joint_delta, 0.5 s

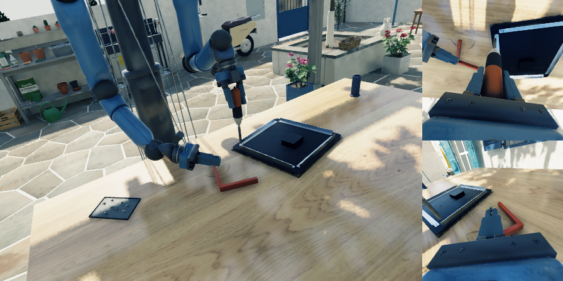R joints -17 -2 63 109 -35 58, 493 34 837, 62 75 -24, 77 -64 1, 2. L joints -4 -12 129 0 -100 0, 408 193 976, 30 -2 -95, 7 100 0, 39. Torso joints 775. Base. Camera 1183 -272 1342, -80 35 -49, 47 87 -16

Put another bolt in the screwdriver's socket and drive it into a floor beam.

R500499500501500498502 L403635473508393476490 B500500500
